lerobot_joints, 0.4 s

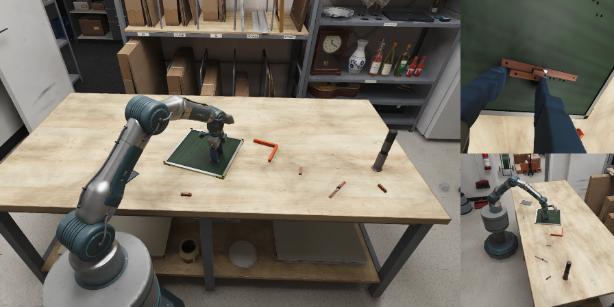R joints 33 43 80 5 44 72, 628 -370 29, 22 -7 -97, 92 -30 23, 50. Torso joints 11. Base. Camera -475 -443 926, 77 1 -63, 3 -100 1
{"j1.pos": 33.1, "j2.pos": 43.5, "j3.pos": 79.6, "j4.pos": 5.2, "j5.pos": 43.6, "j6.pos": 72.0, "grip.pos": 55, "t1.pos": 11.4, "forward.pos": 0.0, "left.pos": 0.0, "turn_left.pos": 0.0}

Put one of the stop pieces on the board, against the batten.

{"j1.pos": 33.1, "j2.pos": 43.1, "j3.pos": 79.4, "j4.pos": 5.2, "j5.pos": 44.2, "j6.pos": 72.0, "grip.pos": 55, "t1.pos": 11.4, "forward.pos": 0.0, "left.pos": 0.1, "turn_left.pos": 0.0}
